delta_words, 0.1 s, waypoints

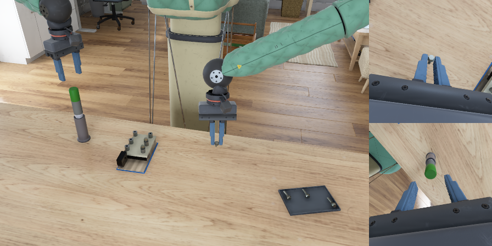R -374 455 977, 0 100 0, -56 0 -83, 56. L 98 607 814, 1 97 -25, -100 2 3, 14. Base. Camera 721, 0 55 83, 100 0 0

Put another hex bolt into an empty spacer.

R right 0 tipaway 0 L left 49 up 3 away 31 tipnear 8 cw 1 tipleft 1 close 5 B500500500
